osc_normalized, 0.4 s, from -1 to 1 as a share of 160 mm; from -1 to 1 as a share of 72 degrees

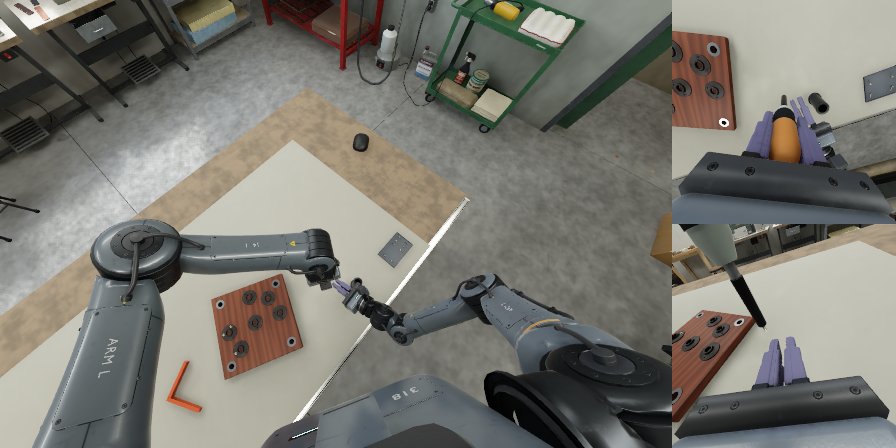R 306 -51 120, 75 52 -41, 54 -84 -8, 9. L 322 -12 270, 1 -1 -100, -4 -100 1, 31. Base. Camera 213 -17 1024, 35 -11 -93, -30 -95 0

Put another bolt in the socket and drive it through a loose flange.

[0.104, -0.348, 0.023, 0.242, 0.314, -0.214, 0.80, -0.096, 0.469, -0.063, -0.020, 0.031, 0.000, 0.99, 0.000, 0.000, 0.000]
